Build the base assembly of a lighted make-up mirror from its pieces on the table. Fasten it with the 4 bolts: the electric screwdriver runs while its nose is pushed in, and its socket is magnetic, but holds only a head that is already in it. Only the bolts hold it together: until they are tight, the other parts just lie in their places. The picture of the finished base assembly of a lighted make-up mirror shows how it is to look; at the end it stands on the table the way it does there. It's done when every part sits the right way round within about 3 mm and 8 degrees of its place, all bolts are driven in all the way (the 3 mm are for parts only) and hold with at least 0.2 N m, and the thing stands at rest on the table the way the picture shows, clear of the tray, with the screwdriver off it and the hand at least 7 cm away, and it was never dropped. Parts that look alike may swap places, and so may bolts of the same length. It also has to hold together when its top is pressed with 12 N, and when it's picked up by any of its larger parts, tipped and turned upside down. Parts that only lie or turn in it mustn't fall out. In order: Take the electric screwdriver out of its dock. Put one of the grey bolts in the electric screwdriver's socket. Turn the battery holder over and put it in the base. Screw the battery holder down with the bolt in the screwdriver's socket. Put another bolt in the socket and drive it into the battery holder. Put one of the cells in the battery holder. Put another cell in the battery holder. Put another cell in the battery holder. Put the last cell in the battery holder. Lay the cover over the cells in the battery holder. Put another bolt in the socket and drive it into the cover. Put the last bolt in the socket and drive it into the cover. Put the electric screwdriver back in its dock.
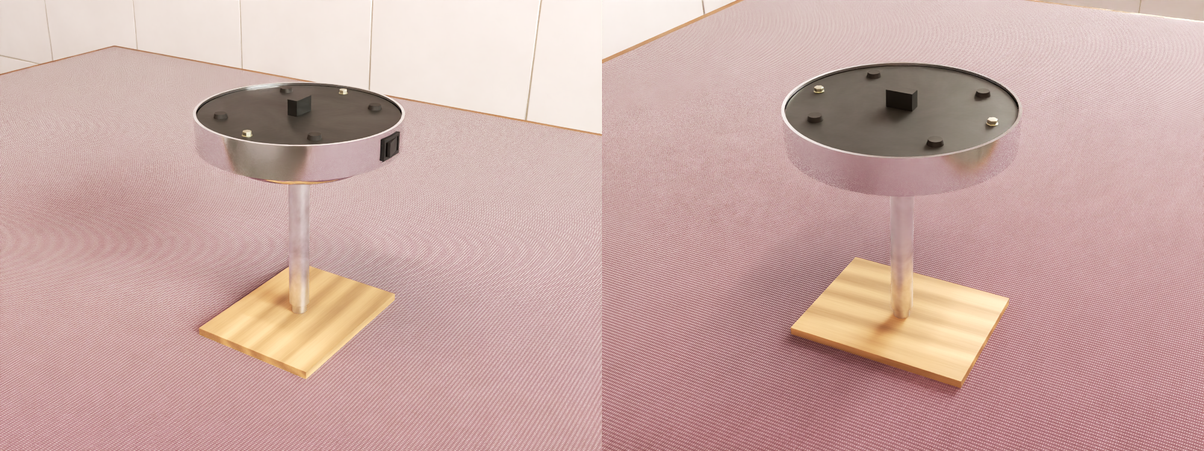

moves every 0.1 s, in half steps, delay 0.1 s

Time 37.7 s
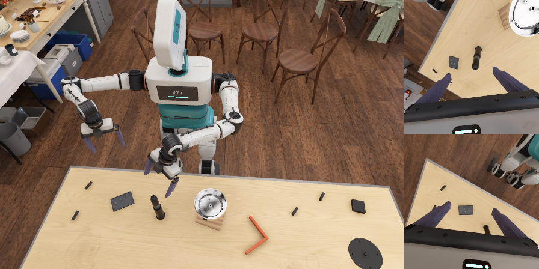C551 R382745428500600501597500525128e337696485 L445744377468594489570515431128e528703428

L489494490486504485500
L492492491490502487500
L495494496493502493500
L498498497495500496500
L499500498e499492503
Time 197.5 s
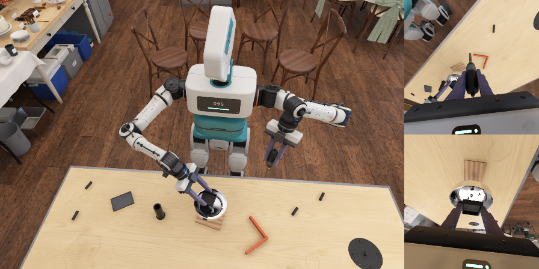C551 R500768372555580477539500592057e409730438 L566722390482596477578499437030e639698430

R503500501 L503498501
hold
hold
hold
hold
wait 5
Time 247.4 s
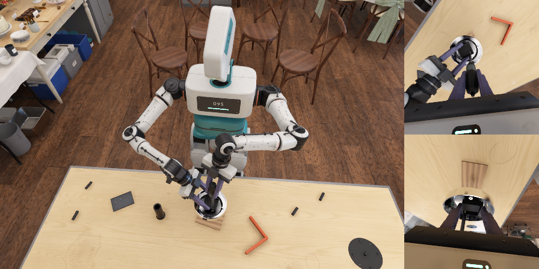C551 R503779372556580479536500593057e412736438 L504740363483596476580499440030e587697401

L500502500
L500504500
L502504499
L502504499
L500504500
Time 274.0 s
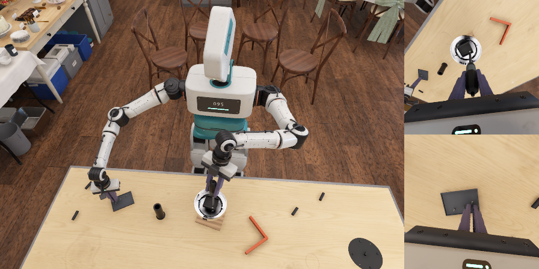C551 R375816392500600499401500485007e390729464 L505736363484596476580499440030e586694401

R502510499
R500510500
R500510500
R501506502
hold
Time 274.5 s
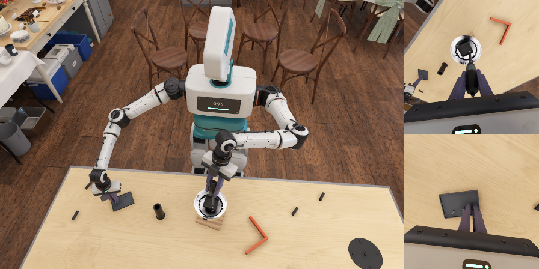C551 R375818391500600498401500485007e391731463 L505736363484596476580499440030e586694401

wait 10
R500502500500500500497
hold
hold
hold
hold
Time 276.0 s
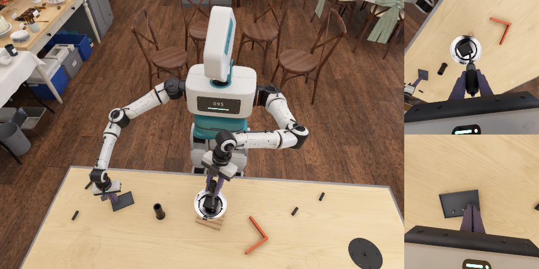C551 R375818391500600498401500485002e391731463 L505736363484596476580499440030e586694401

hold
hold
R500502500500500500496
hold
hold
R500502500500500500508
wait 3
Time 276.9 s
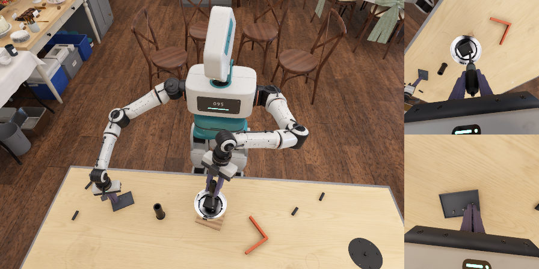C551 R375818391500600498401500485002e391731463 L505736363484596476580499440030e586694401

R500498500
R502482499
R501464497
R501462497
R499472498
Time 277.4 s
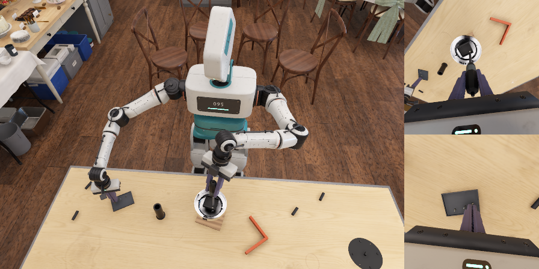C551 R375814391500600498401500485002e390729464 L505736363484596476580499440030e586694401

R499486498
hold
hold
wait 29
R503498501
R523494502500494493500
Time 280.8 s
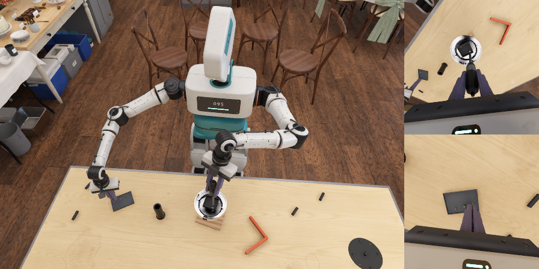C551 R375811391500600498401500485002e389728464 L505736363484596476580499440030e586694401

R547488504498486485500
R574482506495480477500
R594476507494476471500
R602472509492472468500
R603472511489472467500e490492525
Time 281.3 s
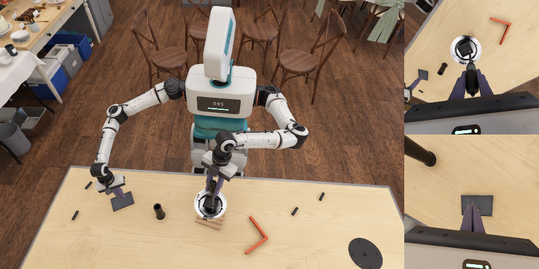C551 R391807392516599496405514471002e388728468 L505736363484596476580499440030e586694401

R602470509487472468500
R602468505485474469500
R605468506484474467500
R606468507483474468500
R607466509481476469500
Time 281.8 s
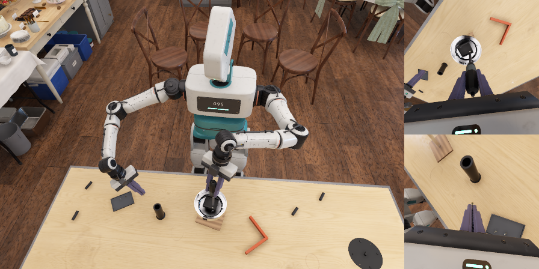C551 R419799394545589492423534445002e386728474 L505736363484596476580499440030e586694401

R605464510480476468500
R602460509478476469500
R602458509477478470500
R601462508474480469500
R599464504474482469500
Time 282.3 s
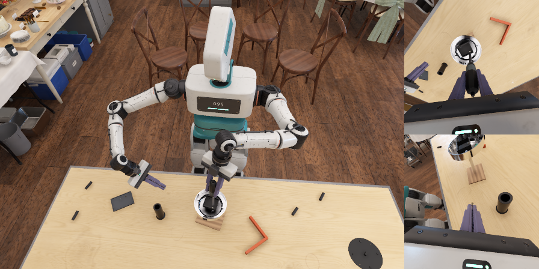C551 R448789396570571489449538423002e386730477 L505736363484596476580499440030e586694401

R599464504474484469500e507520496
R601464503472484470500
R601462503470486471500
R601460503470488471500
R599460504469488472500
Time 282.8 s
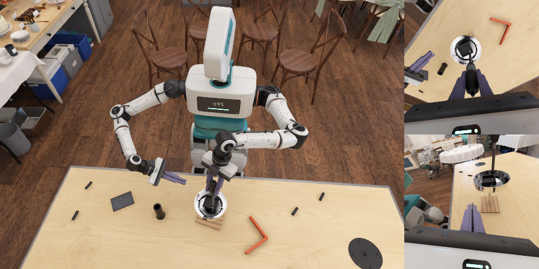C551 R476778397588545486472527408002e388737476 L505736363484596476580499440030e586694401

R598462505469490472500 L499498503
R587466507471494473500 L500488519
R573470511476496477500 L502476541
R555478508481496484500 L502462564
R538486505486498490500 L502454583500502500500
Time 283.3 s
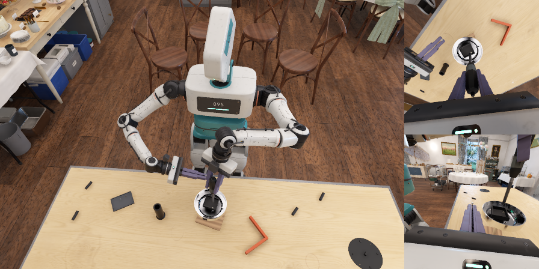C551 R501768399597519485484506401002e395750473 L505733368483596476580499440030e587693401

R520494502494500494500 L504448589e512464511
L504448589
L500460580502502499500
L495480567
L493496549
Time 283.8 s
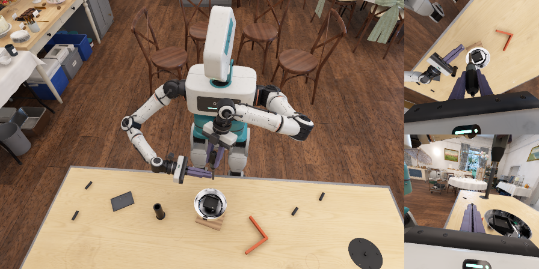C551 R506766399598513485485500401002e398754473 L505721390483595475579498439030e589685404

L493504535501502502500
L496504519
hold
hold
hold
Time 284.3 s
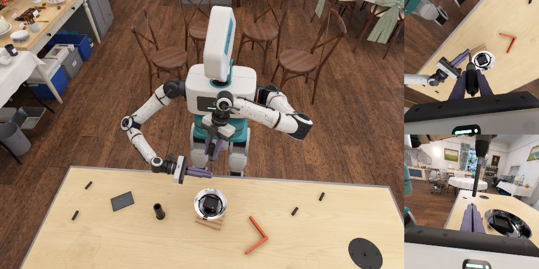C551 R506767399598513485485501401002e398754473 L504721398482596476578499438030e587684404

hold
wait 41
L501508502
L503522501
L504524500
R500498500 L503518498
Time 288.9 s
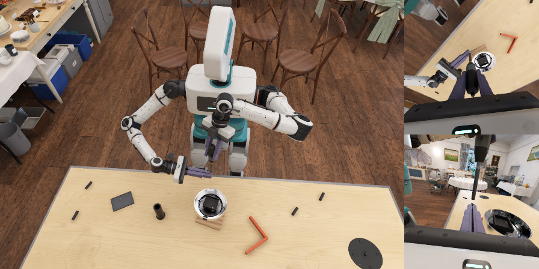C551 R506767399598513485485501401002e398754473 L504724398482596476578499438030e588685404

L500512500
L499506503
R501496502499498498500 L499506503
R501496502499500494500
R500496500499500491500 L500506500
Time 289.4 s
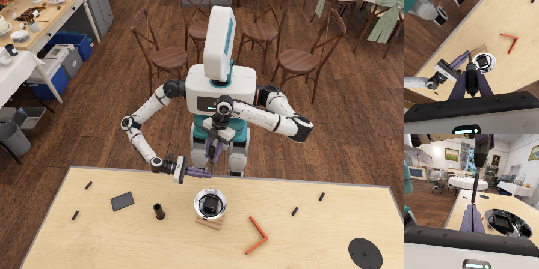C551 R506767400598513486485500401002e398754472 L504727398482595476578499438030e589687403

R499496498499500491500 L500508500
R502496499499500494500 L500508500
R503496501499500494500 L500508500
R502496499499500494500 L500508500
R500496500 L501510502
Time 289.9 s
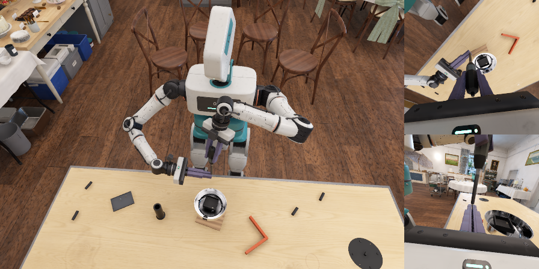C551 R506767399599507485485501401002e400756474 L504727398482595476578500438030e589688403

L501510502
L501510502
L503512501501500497500
L503512501e500498500
L502512499
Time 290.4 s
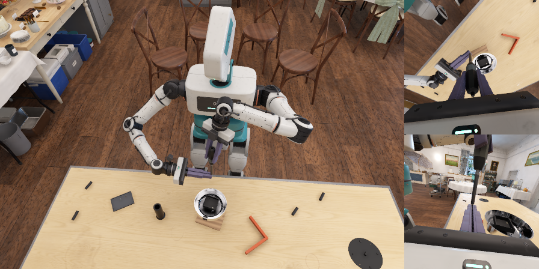C551 R506767400599507485485500401002e400757474 L504728399482595476578499438030e589688403

L502514499
R500494500499500491500
R503492501497500480500
R503492501497500480500 L503508501
L503504501
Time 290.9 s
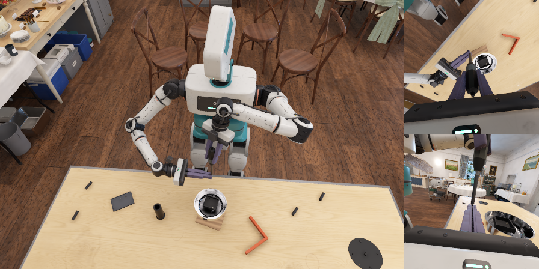C551 R506767399599499485485501401002e402759475 L504729398482595476578499438030e589688403

L502502499
L502500499
L502500499
hold
hold
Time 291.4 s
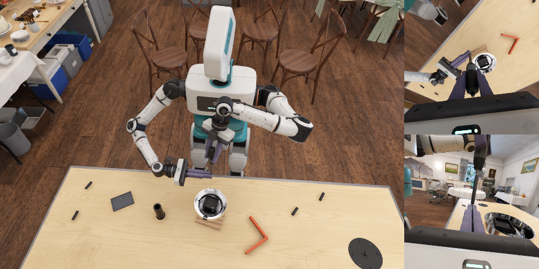C551 R506767399599498485485500401002e403761475 L504728398482596477578499438030e589687403

hold
hold
hold
hold
hold
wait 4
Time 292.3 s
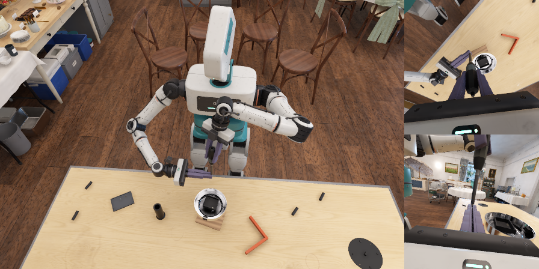C551 R506767399599498485485501401002e403761475 L504728398482596477578499438030e589687403

hold
hold
hold
hold
hold
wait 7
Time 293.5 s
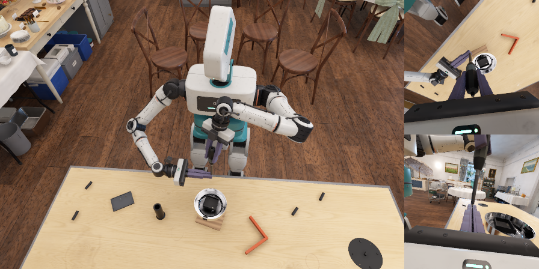C551 R506767399599498485485501401002e403761475 L504728398482596477578500438030e589687403

hold
hold
hold
hold
hold
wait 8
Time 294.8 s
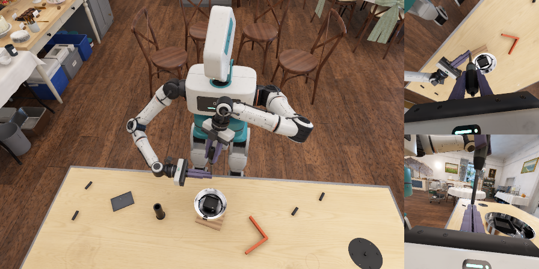C551 R506767399599498485485501401002e403761475 L504728398482596477578500438030e589687403

hold
hold
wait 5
L500498500
L500492500
L500496500
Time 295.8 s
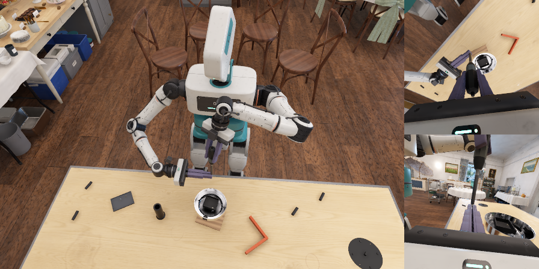C551 R506766399599497485485501401002e403761475 L504727398482596477578499438030e589687403

L502502499
L502506499
L502506499
R500498500499500503500 L503506501
R500498500500500507500
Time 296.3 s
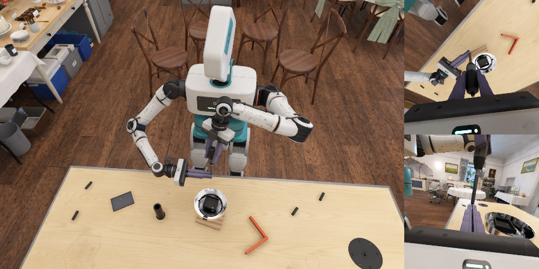C551 R506767399599498485485501401002e403761475 L504728398482596477578499438030e589687403

R498498501501500509500 L501506502
R498496501501500509500 L499508503
R498496501501500509500
R498496501501500509500 L500508500
L500508500
